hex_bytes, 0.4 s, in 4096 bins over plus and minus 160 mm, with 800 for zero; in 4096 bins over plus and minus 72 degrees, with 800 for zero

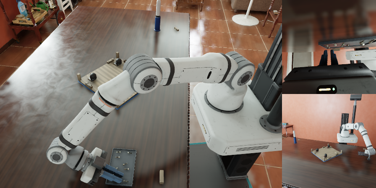R -76 746 369, 85 50 -17, 19 0 98, 10. Base. Camera 776, 0 68 73, 100 0 0

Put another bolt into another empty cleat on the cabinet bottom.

7F080C878827801817E95800800800
